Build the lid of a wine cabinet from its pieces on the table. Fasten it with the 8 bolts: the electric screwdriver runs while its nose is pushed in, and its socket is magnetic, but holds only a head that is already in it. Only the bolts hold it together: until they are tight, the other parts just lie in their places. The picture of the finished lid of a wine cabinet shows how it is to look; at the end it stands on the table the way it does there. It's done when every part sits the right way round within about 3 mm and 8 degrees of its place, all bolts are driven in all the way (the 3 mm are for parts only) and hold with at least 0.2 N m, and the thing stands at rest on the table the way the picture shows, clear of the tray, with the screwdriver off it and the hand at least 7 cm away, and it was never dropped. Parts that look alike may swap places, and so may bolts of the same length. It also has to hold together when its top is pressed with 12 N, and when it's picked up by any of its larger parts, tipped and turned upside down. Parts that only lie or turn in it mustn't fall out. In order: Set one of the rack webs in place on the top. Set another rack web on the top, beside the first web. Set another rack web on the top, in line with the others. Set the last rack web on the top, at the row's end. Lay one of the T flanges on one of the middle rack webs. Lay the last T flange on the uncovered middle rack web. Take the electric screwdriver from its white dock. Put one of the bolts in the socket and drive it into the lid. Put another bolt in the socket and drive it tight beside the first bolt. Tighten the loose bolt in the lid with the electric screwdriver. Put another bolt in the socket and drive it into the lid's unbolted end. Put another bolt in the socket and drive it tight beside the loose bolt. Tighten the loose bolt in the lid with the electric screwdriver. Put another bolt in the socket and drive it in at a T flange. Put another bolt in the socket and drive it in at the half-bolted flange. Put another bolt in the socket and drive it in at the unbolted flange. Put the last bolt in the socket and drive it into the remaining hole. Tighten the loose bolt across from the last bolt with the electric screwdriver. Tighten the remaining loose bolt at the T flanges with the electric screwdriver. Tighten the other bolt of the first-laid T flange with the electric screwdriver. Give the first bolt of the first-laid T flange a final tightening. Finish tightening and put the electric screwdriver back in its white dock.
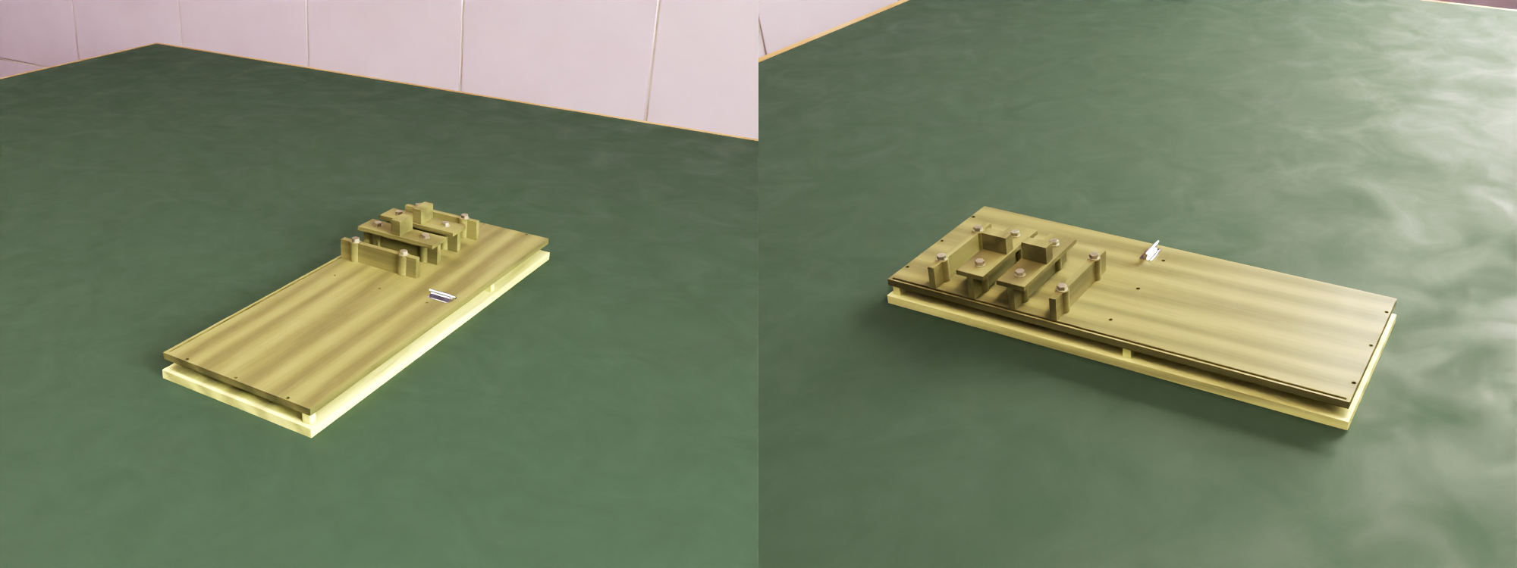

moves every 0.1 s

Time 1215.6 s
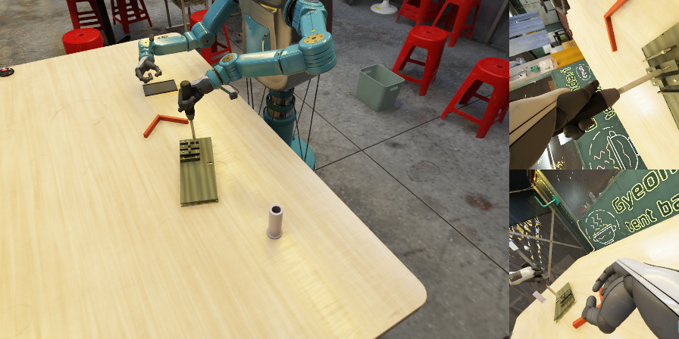C545 R401677559575520437436504424004t518533606i518560608m506544574e440670648 L445657470466541415592496461000t567404578i521469571m505471560e546608476

hold
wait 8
L500499501
hold
L500500501
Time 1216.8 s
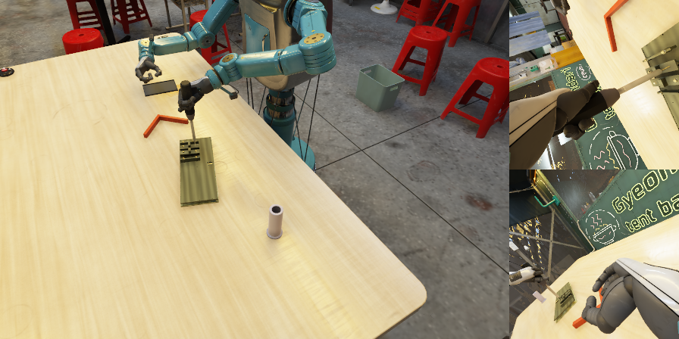C545 R401677559575520437436504424004t518533606i518560608m506544574e440670648 L445657470466541415592496461000t567404578i521469571m505471560e546608476

L500501501
L500501500
L500501500
hold
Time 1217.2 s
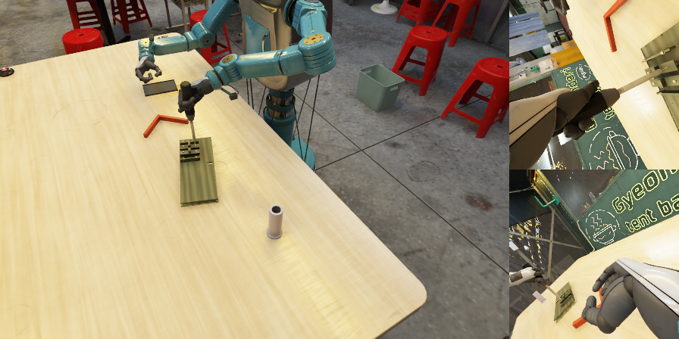C545 R401677559575520437436504424004t518533606i518560608m506544574e440670648 L445658470466541415592496461000t567404578i521469571m505471560e546609476

hold
hold
hold
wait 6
L500502500
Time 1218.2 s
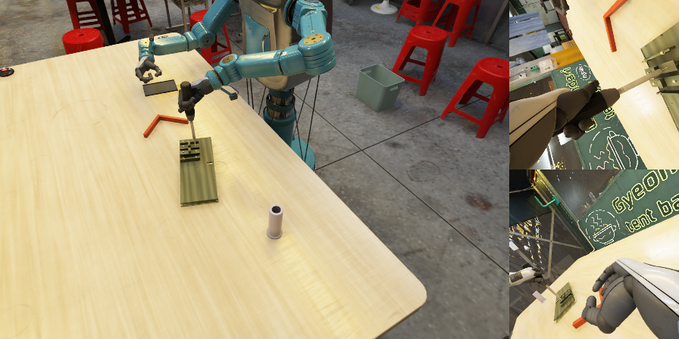C545 R401677559575520437436504424004t518533606i518560608m506544574e440670648 L445658470466541415592496461000t567404578i521469571m505471560e546609476

L500504500
L500506500
L500505500
L500504501
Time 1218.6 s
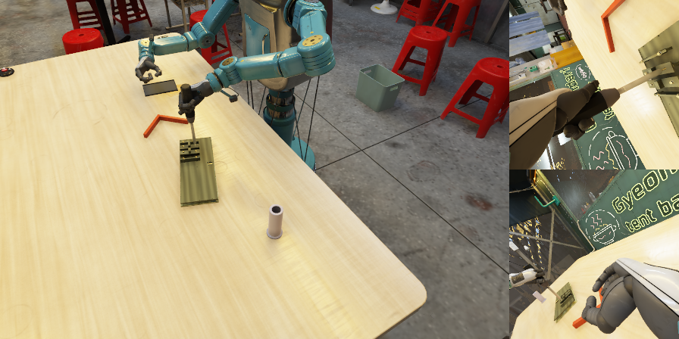C545 R401677559575520437436504424004t518533606i518560608m506544574e440670648 L445660470466541415592496461000t567404578i521469571m505471560e545610476

L500502501
L500502501
hold
L500501500
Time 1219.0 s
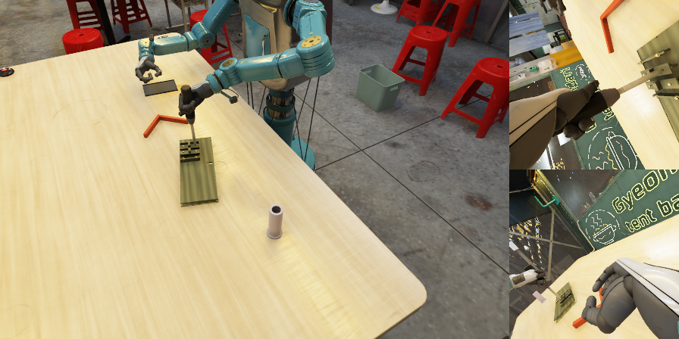C545 R401677559575520437436504424004t518533606i518560608m506544574e440670648 L444661470466541415592496461000t567404578i521469571m505471560e545610476

hold
L501501500
hold
hold
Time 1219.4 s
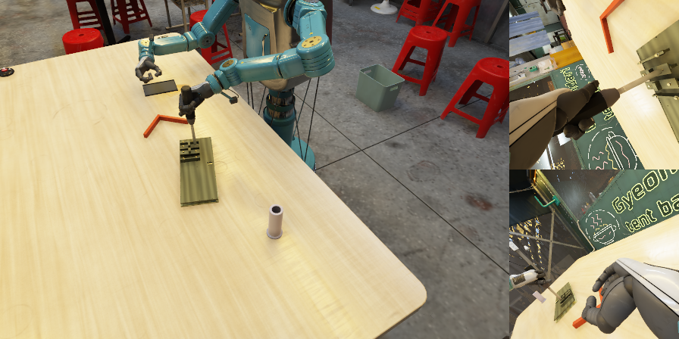C545 R401677559575520437436504424004t518533606i518560608m506544574e440670648 L445661470466542416592496461000t567404578i521469571m505471560e545610476

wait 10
L500502500
L499503500
L499504499e497499500
L499505499
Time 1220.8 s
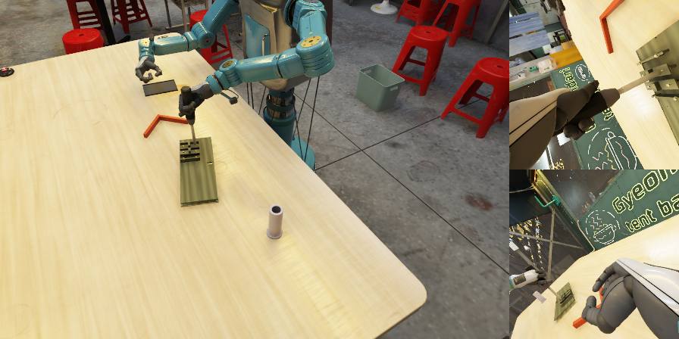C545 R402677559575519437436504424004t518533606i518560608m506544574e440670648 L444662470466542416592496461000t567404578i521469571m505471559e545610476

L500505499
L500505499
L501505498
L500505499
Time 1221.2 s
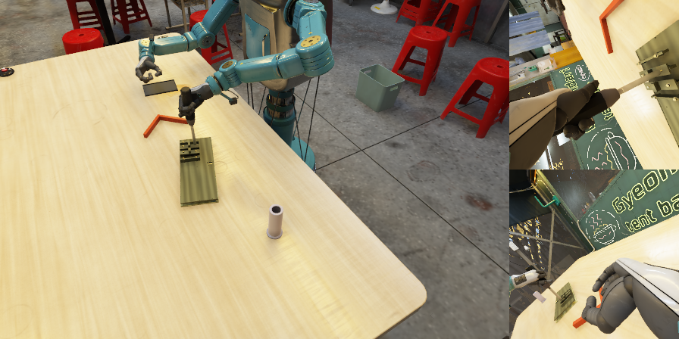C545 R402677559575520437436504424004t518533606i518560608m506544574e440670648 L444662469466542416592496461000t567404578i521469571m505471559e544610476

L501505499
hold
hold
hold
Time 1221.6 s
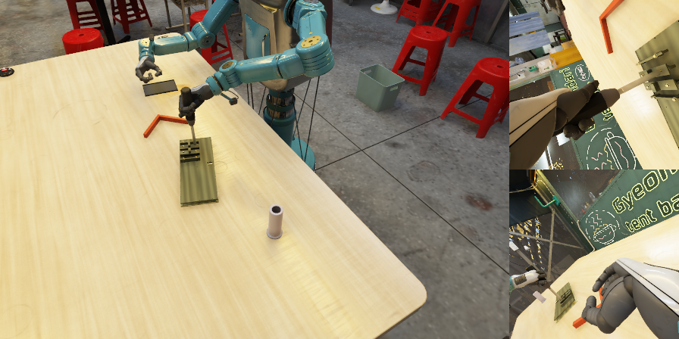C545 R402677559575519437436504424004t518533606i518560608m506544574e440670648 L444663469466542416592496461000t567404578i521469571m505471559e544610476

hold
L500505500
hold
hold
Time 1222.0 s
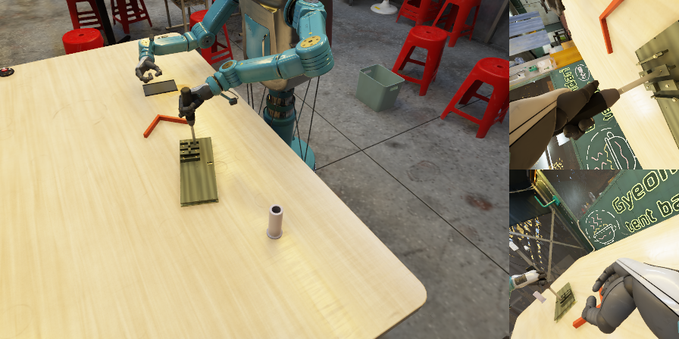C545 R402677559575519437436504424004t518533606i518560608m506544574e440670648 L444663470466542416592496461000t567404578i521469571m505471559e544610476

hold
hold
hold
hold
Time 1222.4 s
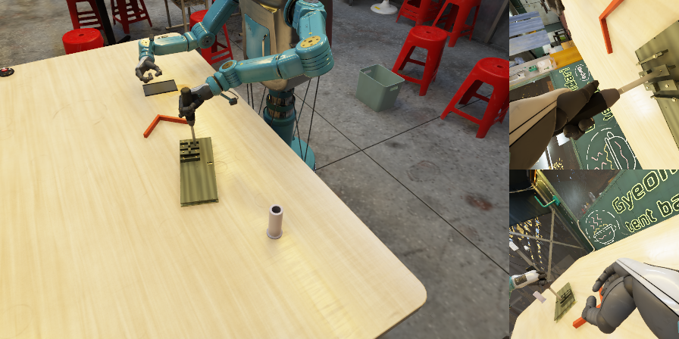C545 R402677559575519437436504424004t518533606i518560608m506544574e440670648 L444663470466542416592496461000t567404578i521469571m505471559e544610476

hold
hold
hold
hold
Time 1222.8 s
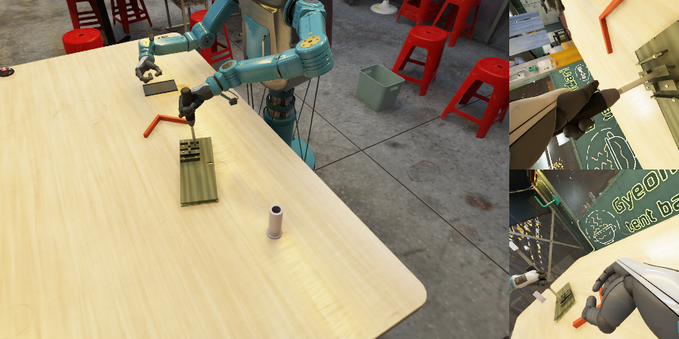C545 R402677559575519437436504424004t518533606i518560608m506544574e440670648 L444663470466542416592496461000t567404578i521469571m505471559e544610476

hold
hold
hold
hold
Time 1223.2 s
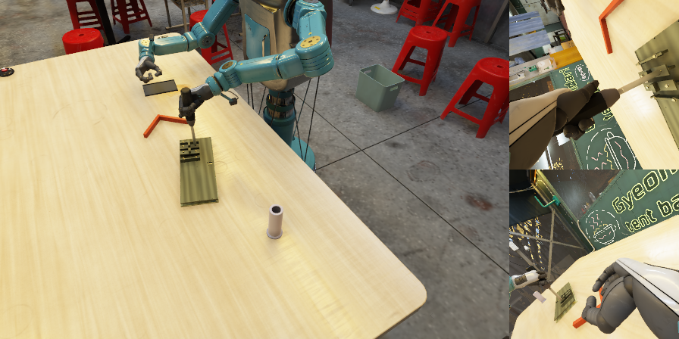C545 R402677559575519437436504424004t518533606i518560608m506544574e440670648 L444663470466542416592496461000t567404578i521469571m505471559e544610476

hold
hold
R500500500
hold
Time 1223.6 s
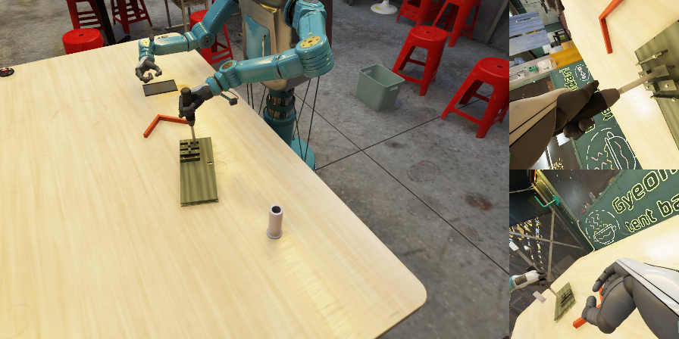C545 R402677559575519437436504424004t518533606i518560608m506544574e440670648 L444663470466542416592496461000t567404578i521469571m505471559e544610476

hold
hold
hold
hold
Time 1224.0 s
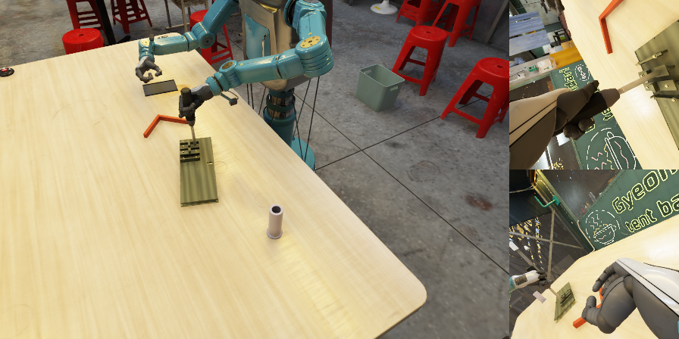C545 R402677559575519437436504424004t518533606i518560608m506544574e440670648 L444663470466542416592496461000t567404578i521469571m505471559e544610476

hold
hold
hold
hold
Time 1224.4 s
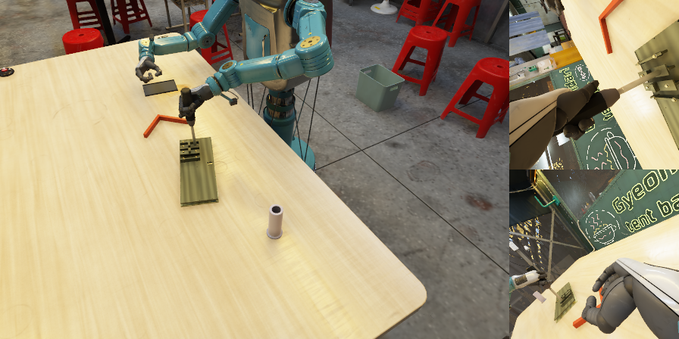C545 R402677559575520437436504424004t518533606i518560608m506544574e440670648 L444663470466542416592496461000t567404578i521469571m505471559e544611476

L500504499
L500505499
hold
L500504500
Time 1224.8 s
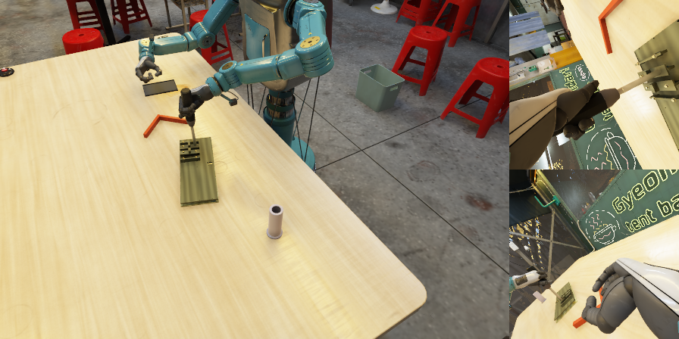C545 R402677559575520437436504424004t518533606i518560608m506544574e440670648 L444663469466542416592496461000t567404578i521469571m505471559e544611476

L499504500
hold
hold
L501504500
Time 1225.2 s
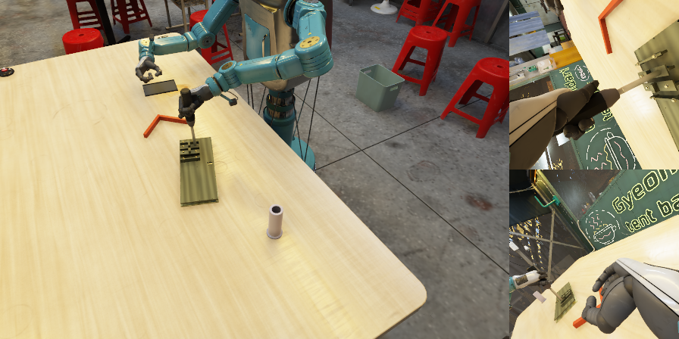C545 R402677559575520437436504424004t518533606i518560608m506544574e440670648 L444663470467543416592496461000t567404578i521469571m505471559e544611476

hold
L501504499
hold
L500505499
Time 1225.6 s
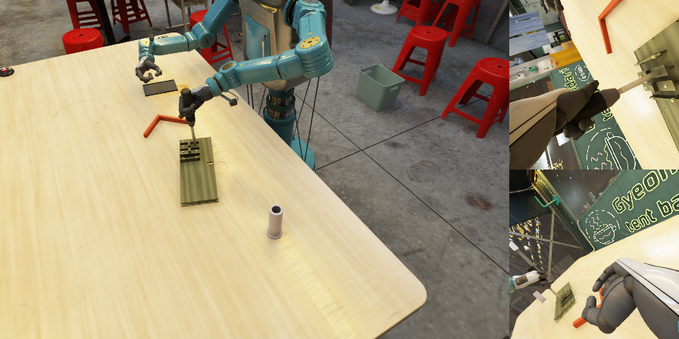C545 R402677559575519437436504424004t518533606i518560608m506544574e440670648 L444664469466542416592496461000t567404578i521469571m505471559e544611476

hold
hold
hold
hold
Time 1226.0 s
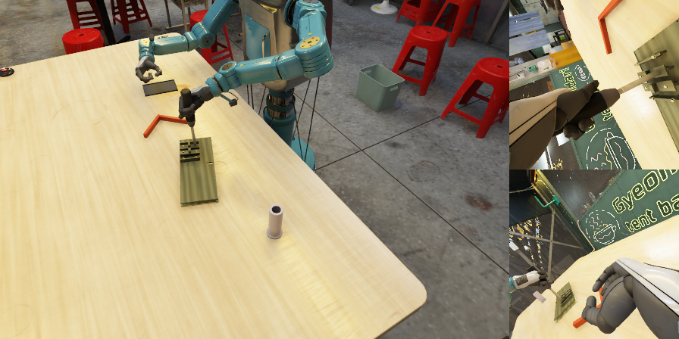C545 R402677559575519437436504424004t518533606i518560608m506544574e440670648 L444664469466543416592496461000t567404578i521469571m505471559e544611476

hold
hold
L500505500
hold
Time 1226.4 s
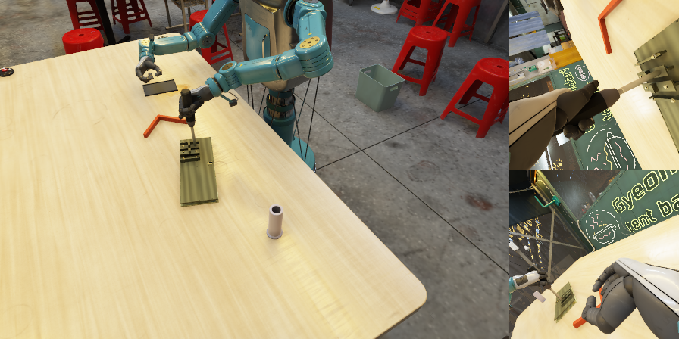C545 R402677559575519437436504424004t518533606i518560608m506544574e440670648 L444664469466542416592496461000t567404578i521469571m505471559e544611476

hold
hold
hold
hold
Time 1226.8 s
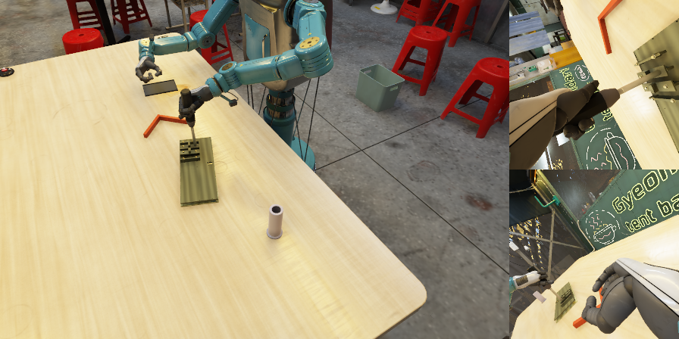C545 R402677559575520437436504424004t518533606i518560608m506544574e440670648 L444664469467542416592496461000t567404578i521469571m505471559e544611476

hold
hold
hold
hold
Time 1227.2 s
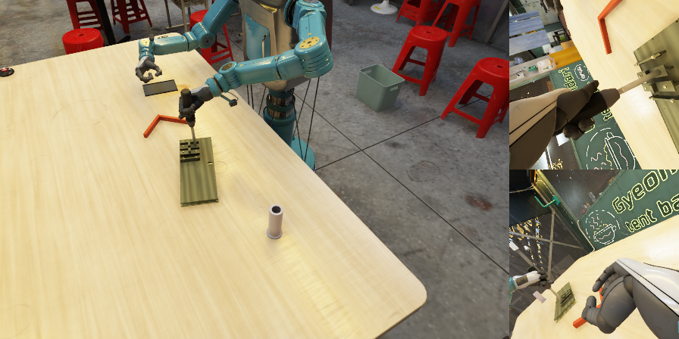C545 R402677559575519437436504424004t518533606i518560608m506544574e440670648 L444664469467542416592496461000t567404578i521469571m505471559e544611476

L500505500
hold
L500504500
hold
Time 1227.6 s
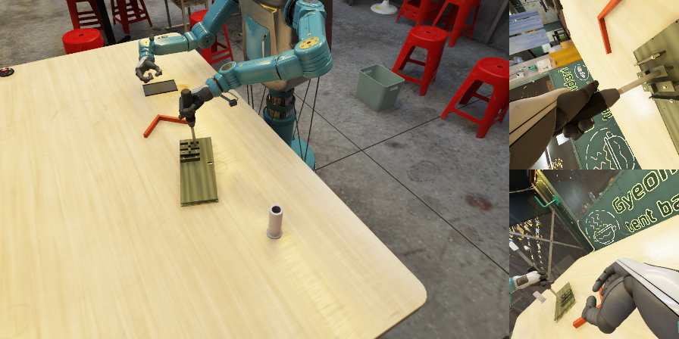C545 R402677559575520437436504424004t518533606i518560608m506544574e440670648 L444664470467542416592496462000t566404578i521469570m505471558e544611476

L500504500
hold
hold
L500505500
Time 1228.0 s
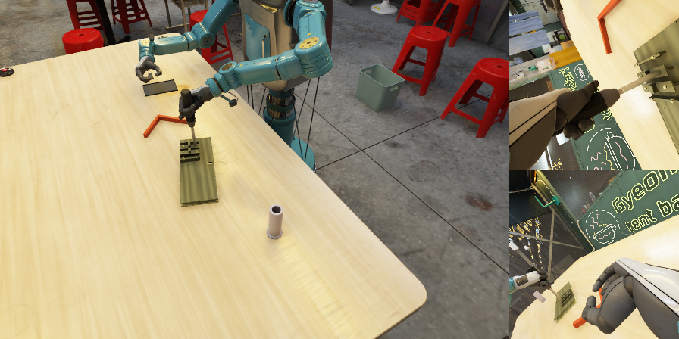C545 R402677559575520437436504424004t518533606i518560608m506544574e440670648 L444664470467542416592496462000t566404578i521469571m505471559e544611476

hold
hold
L500505499
L501505499
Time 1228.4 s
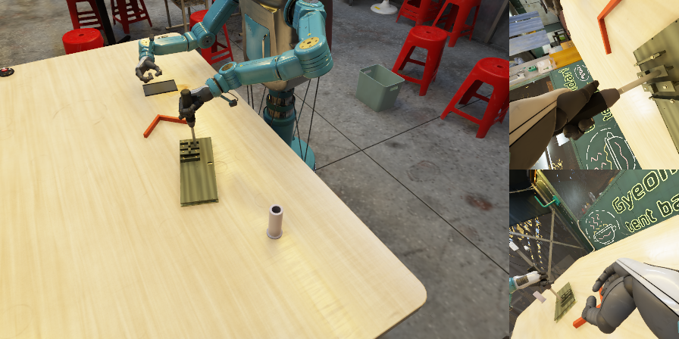C545 R402677559575519437436504424004t518533606i518560608m506544574e440670648 L444664469467542416592496461000t566404578i521469571m505471559e544611476

hold
hold
hold
hold
